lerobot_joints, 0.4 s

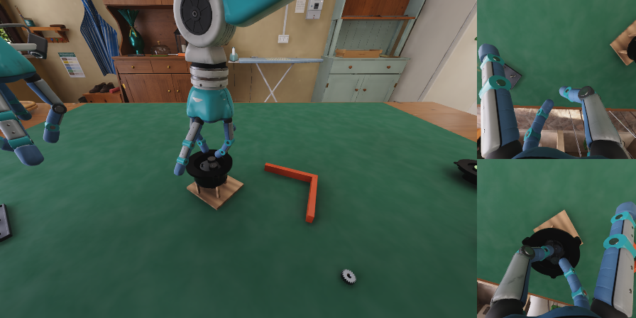R joints 96 14 -99 71 -77 63 10, 469 33 105, 1 7 -100, -48 -87 -6, 17, tips 0 -15 123, 96 0 108, 0 15 123, -96 0 108. L joints 61 67 -56 121 -94 92 20, 391 270 179, 0 0 -100, 70 -71 0, 17, tips 0 15 123, 95 0 110, 0 -15 123, -96 0 108. Torso joints 443. Base. Head -3 35. Camera 165 -5 293, 82 -5 -58, -6 -100 0
{"right_j1.pos": 95.8, "right_j2.pos": 14.2, "right_j3.pos": -98.7, "right_j4.pos": 70.5, "right_j5.pos": -76.6, "right_j6.pos": 62.8, "right_j7.pos": 9.8, "right_grip.pos": 13, "right_thumb_x.pos": 0.0, "right_thumb_y.pos": -15.1, "right_thumb_z.pos": 123.0, "right_index_x.pos": 96.4, "right_index_y.pos": 0.0, "right_index_z.pos": 108.4, "right_middle_x.pos": 0.0, "right_middle_y.pos": 15.0, "right_middle_z.pos": 123.3, "right_ring_x.pos": -95.9, "right_ring_y.pos": 0.0, "right_ring_z.pos": 108.5, "left_j1.pos": 61.4, "left_j2.pos": 66.9, "left_j3.pos": -56.3, "left_j4.pos": 120.6, "left_j5.pos": -94.0, "left_j6.pos": 92.2, "left_j7.pos": 19.7, "left_grip.pos": 14, "left_thumb_x.pos": 0.0, "left_thumb_y.pos": 15.5, "left_thumb_z.pos": 123.1, "left_index_x.pos": 95.1, "left_index_y.pos": 0.0, "left_index_z.pos": 109.6, "left_middle_x.pos": 0.0, "left_middle_y.pos": -15.4, "left_middle_z.pos": 122.9, "left_ring_x.pos": -96.2, "left_ring_y.pos": 0.0, "left_ring_z.pos": 108.1, "t1.pos": 443.4, "forward.pos": 0.0, "left.pos": 0.0, "turn_left.pos": 0.0, "pan.pos": -3.3, "tilt.pos": 35.1}

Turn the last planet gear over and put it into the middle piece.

{"right_j1.pos": 98.3, "right_j2.pos": 16.2, "right_j3.pos": -97.0, "right_j4.pos": 72.4, "right_j5.pos": -75.0, "right_j6.pos": 65.0, "right_j7.pos": 10.0, "right_grip.pos": 13, "right_thumb_x.pos": 0.0, "right_thumb_y.pos": -15.1, "right_thumb_z.pos": 123.0, "right_index_x.pos": 96.3, "right_index_y.pos": 0.0, "right_index_z.pos": 108.3, "right_middle_x.pos": 0.0, "right_middle_y.pos": 15.4, "right_middle_z.pos": 123.5, "right_ring_x.pos": -95.9, "right_ring_y.pos": 0.0, "right_ring_z.pos": 108.4, "left_j1.pos": 61.4, "left_j2.pos": 66.8, "left_j3.pos": -56.4, "left_j4.pos": 120.5, "left_j5.pos": -94.1, "left_j6.pos": 92.2, "left_j7.pos": 19.7, "left_grip.pos": 14, "left_thumb_x.pos": 0.0, "left_thumb_y.pos": 16.1, "left_thumb_z.pos": 123.8, "left_index_x.pos": 96.5, "left_index_y.pos": 0.0, "left_index_z.pos": 108.3, "left_middle_x.pos": 0.0, "left_middle_y.pos": -15.4, "left_middle_z.pos": 122.8, "left_ring_x.pos": -96.3, "left_ring_y.pos": 0.0, "left_ring_z.pos": 108.1, "t1.pos": 443.4, "forward.pos": 0.0, "left.pos": 0.0, "turn_left.pos": 0.0, "pan.pos": -3.3, "tilt.pos": 35.1}
